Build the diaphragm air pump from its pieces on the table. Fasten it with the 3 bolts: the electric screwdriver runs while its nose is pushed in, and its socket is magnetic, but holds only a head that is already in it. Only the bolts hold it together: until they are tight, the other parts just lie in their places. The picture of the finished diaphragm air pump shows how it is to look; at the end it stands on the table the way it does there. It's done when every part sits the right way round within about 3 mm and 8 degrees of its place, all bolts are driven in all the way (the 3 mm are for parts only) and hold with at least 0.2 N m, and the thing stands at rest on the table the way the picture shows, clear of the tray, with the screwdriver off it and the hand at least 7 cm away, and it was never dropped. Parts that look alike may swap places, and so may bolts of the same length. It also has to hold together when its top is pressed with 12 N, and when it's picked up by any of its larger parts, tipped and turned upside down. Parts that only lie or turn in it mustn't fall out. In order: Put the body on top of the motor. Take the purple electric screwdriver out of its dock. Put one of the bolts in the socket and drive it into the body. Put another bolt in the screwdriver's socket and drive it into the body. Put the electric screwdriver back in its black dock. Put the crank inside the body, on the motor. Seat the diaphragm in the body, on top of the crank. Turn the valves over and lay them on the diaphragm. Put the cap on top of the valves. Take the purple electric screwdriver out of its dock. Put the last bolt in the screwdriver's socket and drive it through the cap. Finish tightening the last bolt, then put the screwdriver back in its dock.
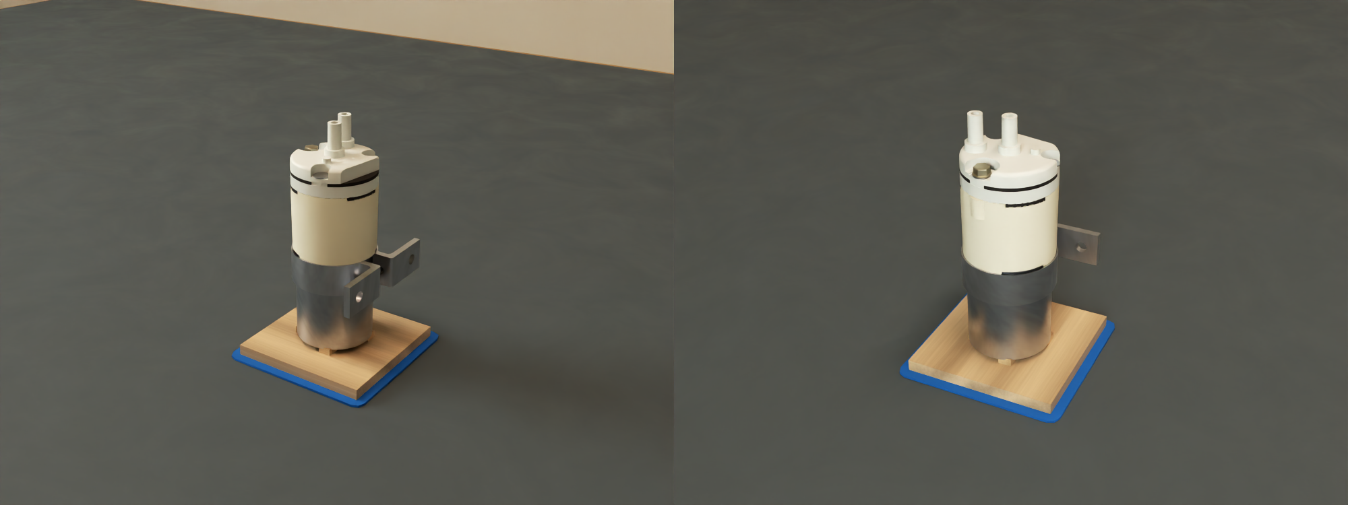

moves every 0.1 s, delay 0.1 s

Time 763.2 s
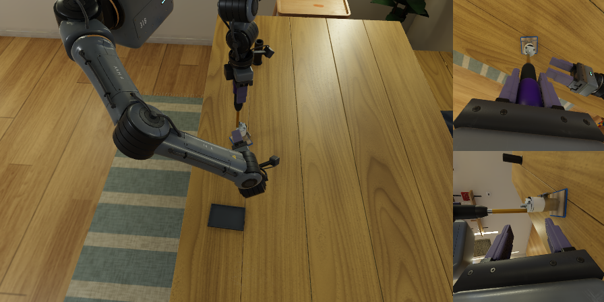C554 R510703406489531594530592473060e454624352 L510671424500600499523500403035e529592493

L500506500
hold
L500499500
hold
L500506500
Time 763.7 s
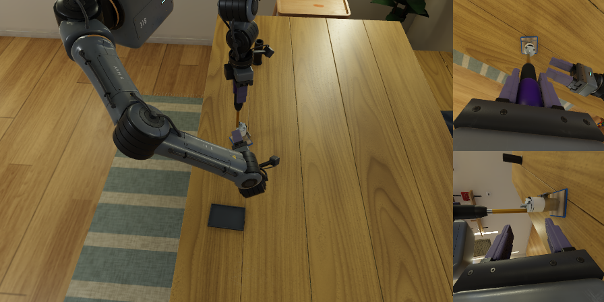C554 R510703406489531594530592473060e454624352 L510671424500600499523500403035e529592493

hold
L500499500
hold
L500506500
hold
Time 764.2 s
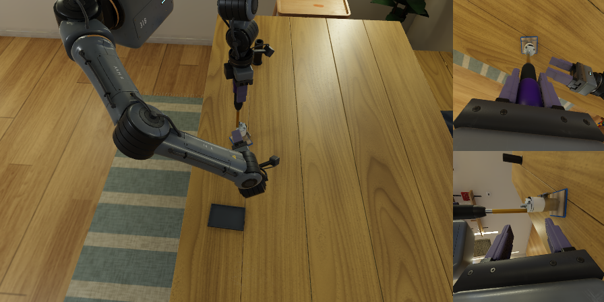C554 R510703406489531594530592473060e454624352 L510670424500600499522499403035e529592493

L500499500
hold
L500506500
hold
L500499500
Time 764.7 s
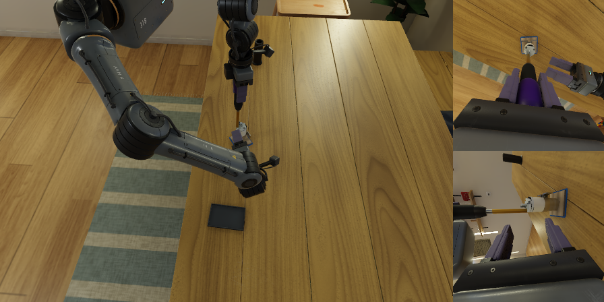C554 R510703406489531594530592473060e454624352 L510671424500600499522499403035e529592493

L500496500
hold
hold
hold
hold
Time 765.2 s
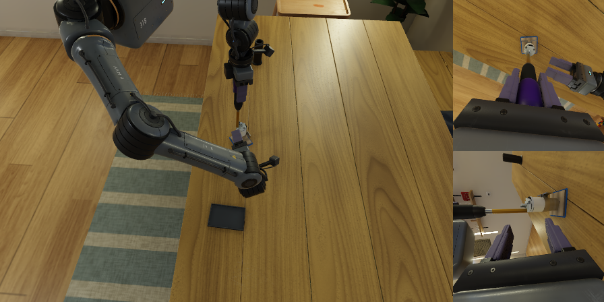C554 R510703406489531595530592473060e454624352 L510670424500600499522499402035e529591494

L500502500
L500507500
hold
L500499500
L500499500
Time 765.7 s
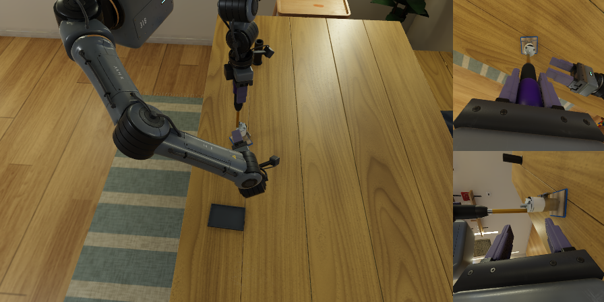C554 R510703406489531594530592473060e454624352 L510671424500600499523499403035e529592494

L500506500
hold
L500499500
hold
L500506500
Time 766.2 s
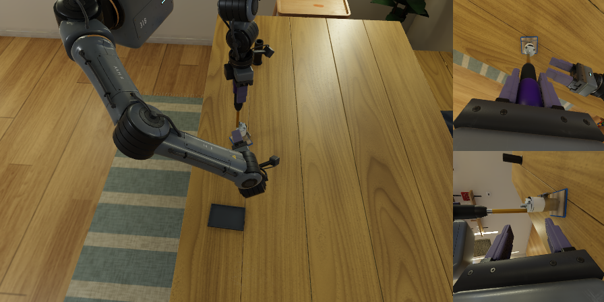C554 R510703406489531594530592473060e454624352 L510671424500600499523499403035e529592493

hold
L500499500
hold
L500506500
hold
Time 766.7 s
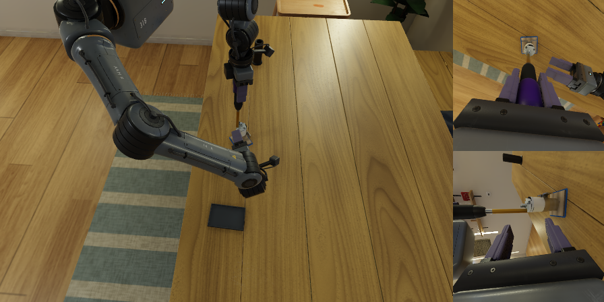C554 R510703406489531594530592473060e454624352 L510670424500600499522499403035e529592493

L500499500
hold
L500506500
hold
L500499500
